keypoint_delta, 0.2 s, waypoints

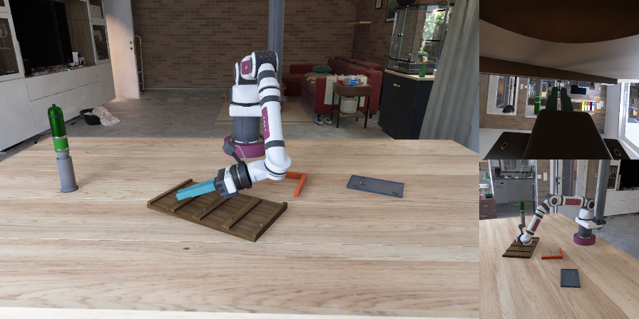R -143 368 765, -95 32 1, -2 -1 -100, 6. Camera 410, 0 34 94, 100 0 0

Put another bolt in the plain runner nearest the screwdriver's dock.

R500505501500501494501501503
